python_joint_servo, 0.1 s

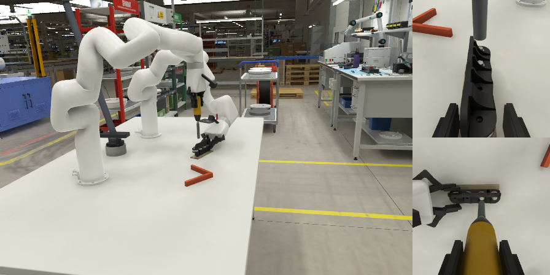R joints 147 -30 -90 105 -31 76 -92, 427 5 261, 1 0 -100, -39 -92 -1, 35. L joints 29 40 -25 115 76 89 -157, 456 79 42, -35 -85 -39, -92 38 0, 44. Camera 764 -1432 507, -20 94 -27, 98 19 -4
right.servo_j([2.572, -0.521, -1.573, 1.840, -0.541, 1.332, -1.607])
right.gripper.move(0.035)
left.servo_j([0.503, 0.703, -0.432, 2.004, 1.322, 1.548, -2.732])
left.gripper.move(0.044)

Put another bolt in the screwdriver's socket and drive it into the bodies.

right.servo_j([2.639, -0.508, -1.591, 1.719, -0.517, 1.428, -1.621])
right.gripper.move(0.000)
left.servo_j([0.496, 0.686, -0.442, 2.008, 1.305, 1.558, -2.724])
